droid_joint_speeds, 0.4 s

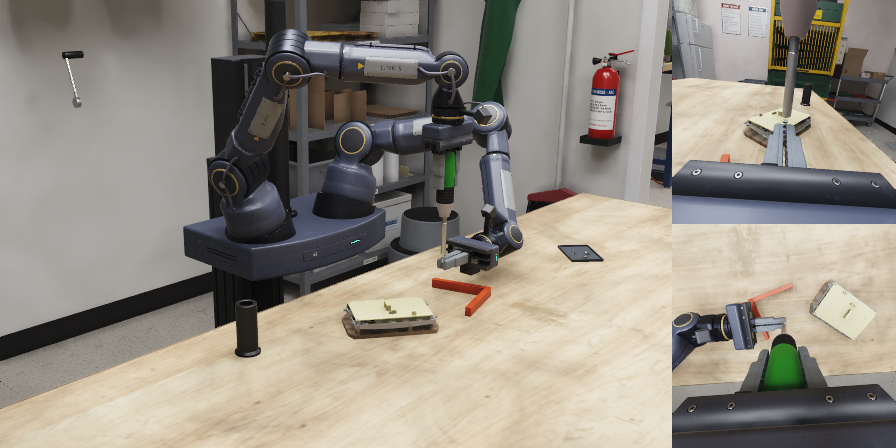R joints -15 41 24 68 -32 87 39, 515 -35 260, -1 0 -100, 1 -100 0, 35. L joints 21 71 22 85 58 61 34, 515 -28 84, 1 -100 0, -100 -1 1, 3. Torso joints 454. Base. Camera 1480 -1347 644, -67 69 -28, 72 70 0

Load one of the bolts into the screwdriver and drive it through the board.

[0.02, 0.01, -0.01, 0.06, -0.01, -0.07, 0.01, 1.00, 0.00, 0.00, 0.00, 0.00, 0.00, 0.00, 0.00, 0.95, 0.000, 0.000, 0.000, 0.000]
